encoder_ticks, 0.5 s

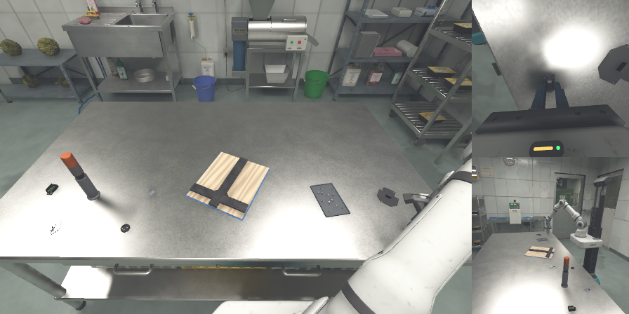R joints 53 45 97 0 37 -136, 406 -451 27, 1 0 -100, 99 -13 1, 17. Torso joints 455. Base. Head 0 43. Camera 6 150 731, 73 1 -69, 1 -100 0
2647,2563,3152,2052,2474,505,17,455,0,0,2048,2053,2540

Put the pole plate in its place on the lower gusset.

2647,2574,3151,2052,2464,505,0,455,0,0,2048,2053,2540
